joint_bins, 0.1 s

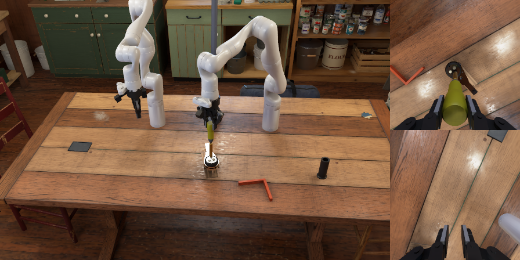R joints -17 3 -15 107 0 70 -65, 370 -340 1051, 0 1 -100, -92 -38 0, 20. L joints 30 27 -15 74 8 79 -15, 449 19 1054, 1 0 -100, -50 -87 -1, 34. Camera 1814 136 2060, -79 -11 -60, -11 99 -4

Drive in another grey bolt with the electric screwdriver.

128 128 128 128 128 128 128 61 128 128 128 128 128 127 128 59
